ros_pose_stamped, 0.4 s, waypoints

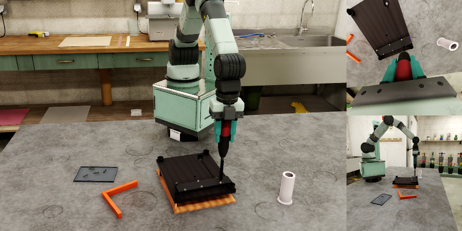R 326 382 232, 1 0 -100, -70 72 -1, 34. Camera 1141 840 712, -71 -58 -40, -63 78 0
pose: {position: {x: 0.3259, y: 0.3818, z: 0.2320}, orientation: {x: -0.375, y: 0.927, z: -0.003, w: 0.006}}
gripper: {position: 0.0336}

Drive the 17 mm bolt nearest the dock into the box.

pose: {position: {x: 0.3282, y: 0.3800, z: 0.2403}, orientation: {x: -0.375, y: 0.927, z: -0.003, w: 0.006}}
gripper: {position: 0.0003}
